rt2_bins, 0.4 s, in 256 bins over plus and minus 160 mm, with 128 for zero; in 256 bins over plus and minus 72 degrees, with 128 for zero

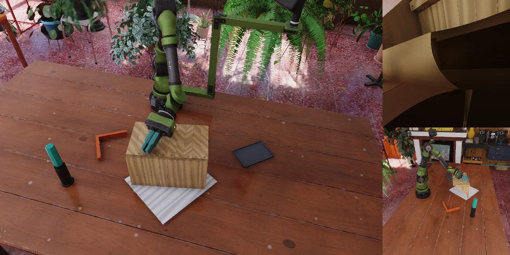R 475 96 197, 92 -20 -34, 22 98 0, 6. Camera 1028 377 887, -70 -17 -70, -25 97 2

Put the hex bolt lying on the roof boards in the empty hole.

0 128 126 134 132 128 126 198
